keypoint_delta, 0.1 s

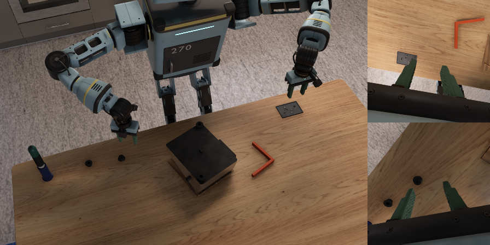R -276 1410 1017, 0 100 0, 98 0 -21, 56. L 437 1233 1118, 0 100 0, -95 0 -31, 48. Base. Camera 2300, -2 79 62, 100 2 0

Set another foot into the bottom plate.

R470535493500500500500500500 L500500500500500500500500500
